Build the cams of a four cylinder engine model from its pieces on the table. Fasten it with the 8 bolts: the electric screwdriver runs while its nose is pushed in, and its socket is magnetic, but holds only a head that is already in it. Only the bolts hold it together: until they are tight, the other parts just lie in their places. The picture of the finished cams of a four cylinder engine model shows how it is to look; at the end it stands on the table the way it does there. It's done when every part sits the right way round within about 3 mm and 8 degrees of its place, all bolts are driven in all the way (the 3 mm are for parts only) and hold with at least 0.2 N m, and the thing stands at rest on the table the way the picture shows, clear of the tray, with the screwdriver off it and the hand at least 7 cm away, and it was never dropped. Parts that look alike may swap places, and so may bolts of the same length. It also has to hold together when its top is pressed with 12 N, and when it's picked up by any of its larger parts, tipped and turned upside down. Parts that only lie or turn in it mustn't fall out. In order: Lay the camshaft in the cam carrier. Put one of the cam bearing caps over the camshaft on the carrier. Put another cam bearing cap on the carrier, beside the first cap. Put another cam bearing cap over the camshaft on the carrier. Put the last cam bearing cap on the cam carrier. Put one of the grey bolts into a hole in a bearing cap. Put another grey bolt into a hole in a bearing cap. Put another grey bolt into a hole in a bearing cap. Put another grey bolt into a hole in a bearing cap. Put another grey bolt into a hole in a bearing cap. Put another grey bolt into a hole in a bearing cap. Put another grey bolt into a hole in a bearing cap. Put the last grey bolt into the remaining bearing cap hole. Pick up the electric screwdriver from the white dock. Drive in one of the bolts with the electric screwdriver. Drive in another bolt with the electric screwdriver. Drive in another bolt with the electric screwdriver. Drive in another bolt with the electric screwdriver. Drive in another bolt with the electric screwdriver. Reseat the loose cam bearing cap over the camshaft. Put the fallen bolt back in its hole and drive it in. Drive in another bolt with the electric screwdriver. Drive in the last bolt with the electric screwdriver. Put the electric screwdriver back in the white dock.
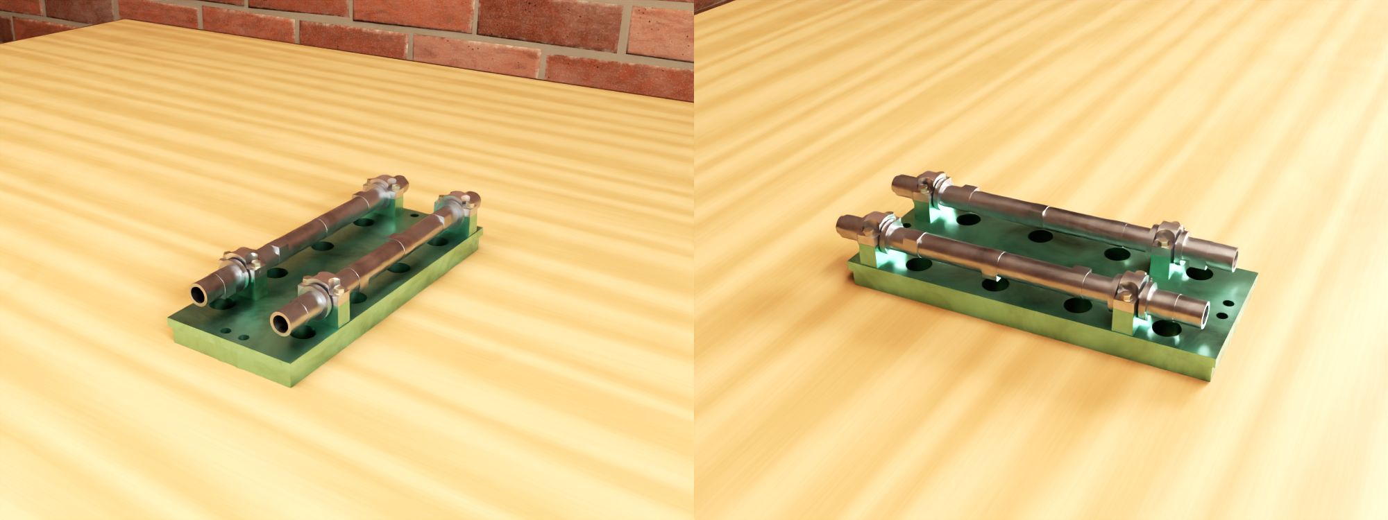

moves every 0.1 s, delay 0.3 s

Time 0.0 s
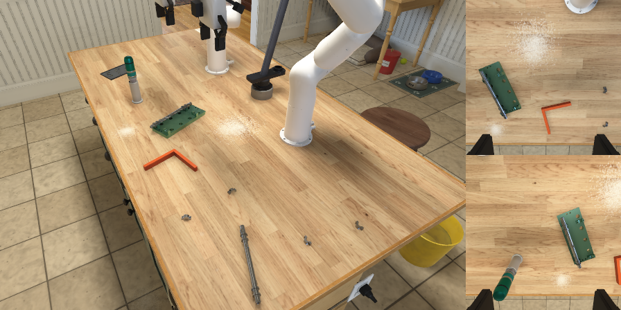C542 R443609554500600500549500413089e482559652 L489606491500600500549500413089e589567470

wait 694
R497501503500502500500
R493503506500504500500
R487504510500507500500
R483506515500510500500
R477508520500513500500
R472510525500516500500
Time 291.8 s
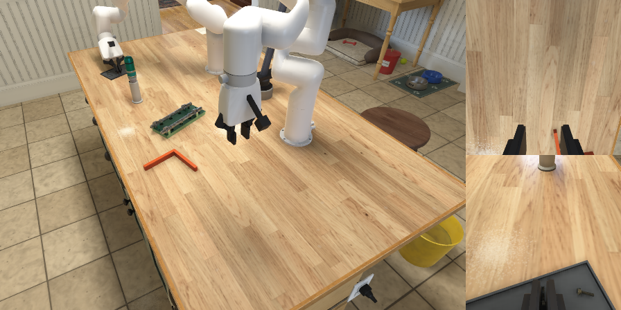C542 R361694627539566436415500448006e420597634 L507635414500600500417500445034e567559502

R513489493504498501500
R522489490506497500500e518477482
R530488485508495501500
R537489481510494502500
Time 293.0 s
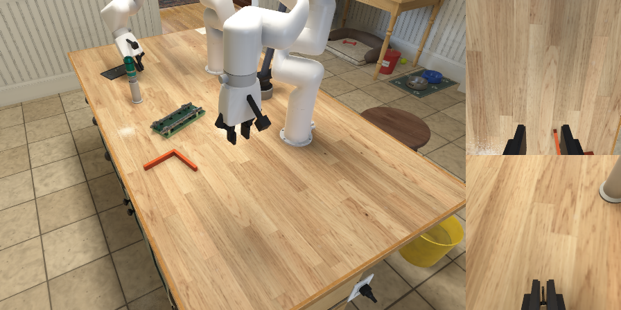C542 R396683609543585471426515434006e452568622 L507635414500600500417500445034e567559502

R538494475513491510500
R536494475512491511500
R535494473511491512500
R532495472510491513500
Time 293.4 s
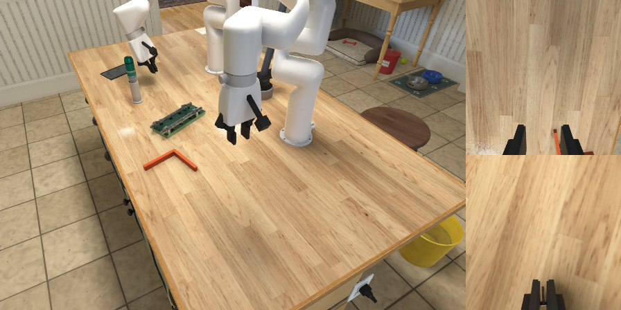C542 R414680599534594495433520428006e472560633 L507635414500600500417500445034e567559502

R531496470509491513500
R530497467509491514500
R529498464507492514500
R526498462506492515500
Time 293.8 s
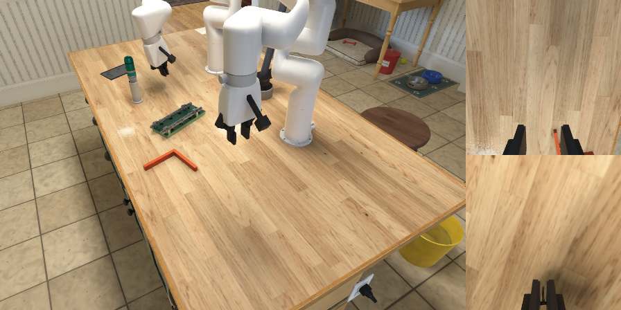C542 R429678587515598514440521423006e480558642 L507635414500600500417500445034e567559502

R526498460505492515500
R526499458504491515500
R526500457502491515500
R524501456501492515500
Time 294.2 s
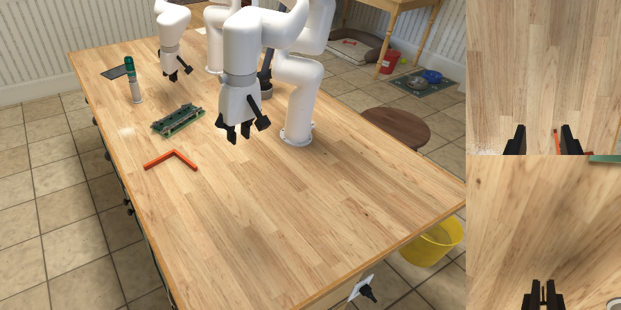C542 R441677570491596526445517418006e482558637 L507635414500600500417500445034e567559502

R523502456500493514500
R522504459500493512500
R519507463499494510500e508511467
R514510471499495509500
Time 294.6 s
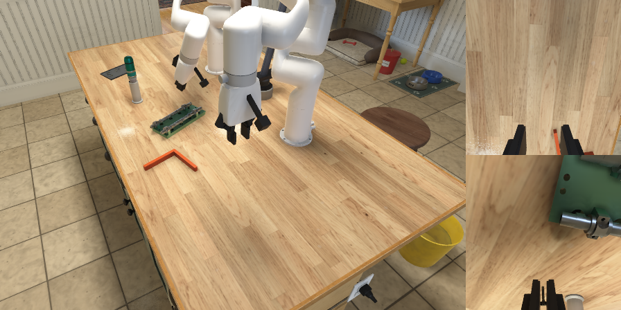C542 R451677551466590526453508412006e482560624 L507635414500600500417500445034e567559502

R509511480499496507500
R506511488
R502509494500499501500
R500507498
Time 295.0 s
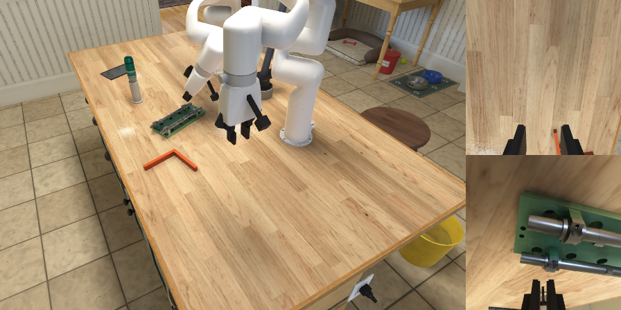C542 R459680536451584522460501408006e485565610 L507635414500600500417500445034e567559502

R500505500
hold
hold
hold
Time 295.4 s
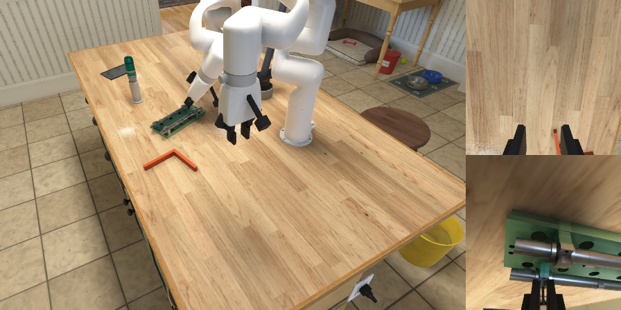C542 R460684534449583522461500408006e485567604 L507635414500600500417500445034e567559502

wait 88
R500500499499500501500
R500501499497500501500
R501503500496500501500
R500504500
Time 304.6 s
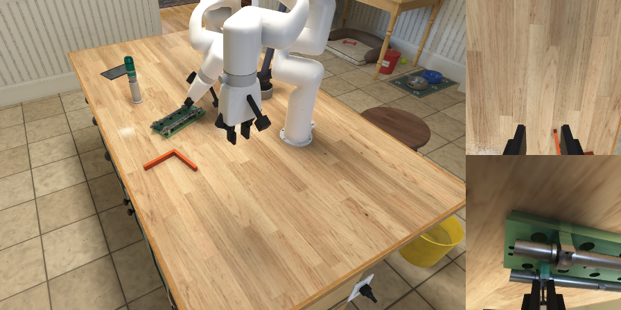C542 R460684534449583522461500408006e485567604 L507635414500600500417500445034e567559502

R500505500
R500505500
R500505501
hold
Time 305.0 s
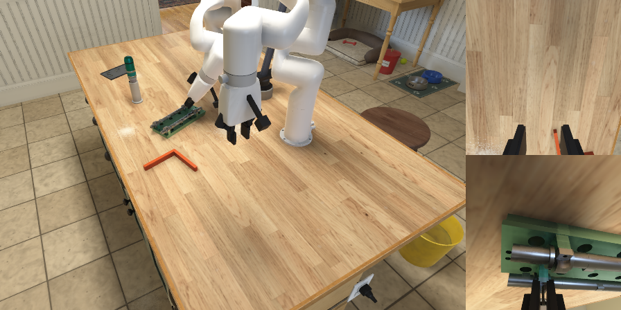C542 R460685534448583518461496408006e486567605 L507635414500600500417500445034e567559502

R499502500
R500502499
hold
R501502500
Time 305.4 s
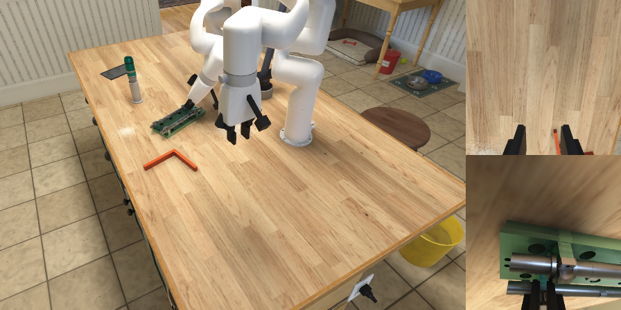C542 R460687534448584518461496408006e485567604 L507635414500600500417500445034e567559502

R501502500
R501502501
R500502501
R500502502
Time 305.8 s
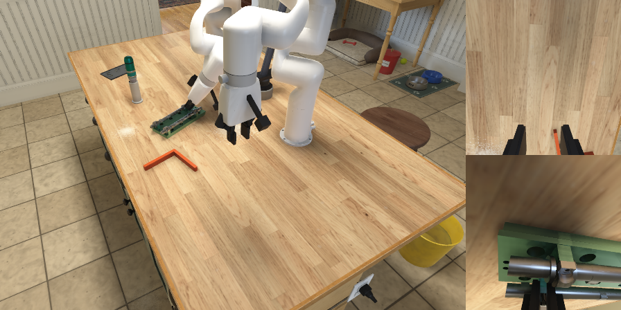C542 R460688534448584518461496408006e485568603 L507635414500600500417500445034e567559502

hold
R499502501
hold
hold
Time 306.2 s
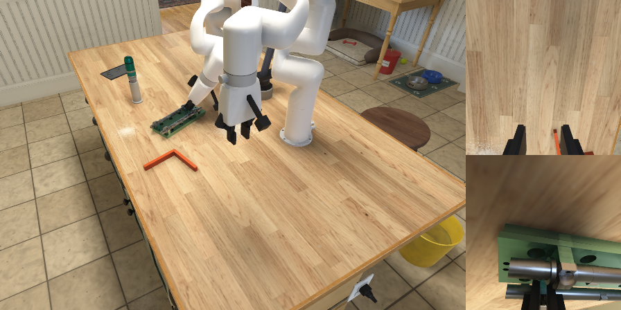C542 R460688534448583518461496408006e486568603 L507635414500600500417500445034e567559502

hold
R500502500
hold
hold
hold
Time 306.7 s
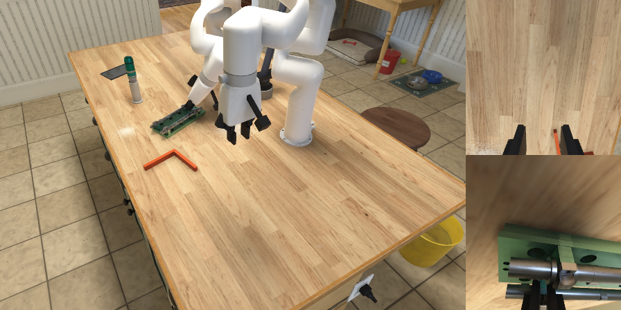C542 R460688534448583518461496408006e486568603 L507635414500600500417500445034e567559502

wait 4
Re485501499
hold
hold
R500501500
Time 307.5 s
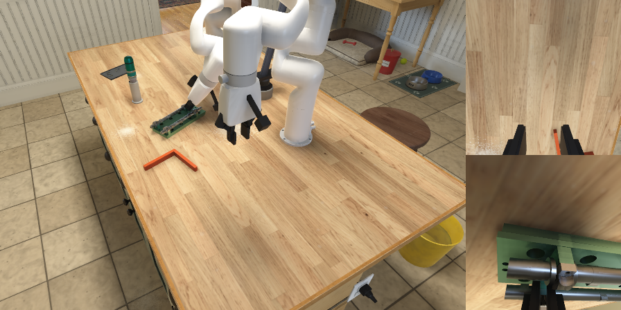C542 R460688534448583518461496408006e485568603 L507635414500600500417500445034e567559502

R500500500500500500514
R500499500500500500509
R500498500
hold
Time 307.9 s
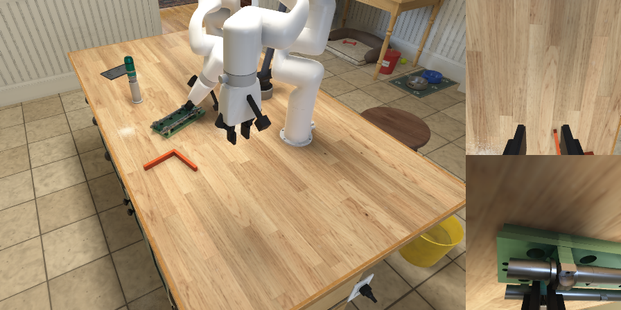C542 R460688534448583518461496408006e482568603 L507635414500600500417500445034e567559502

hold
hold
hold
hold
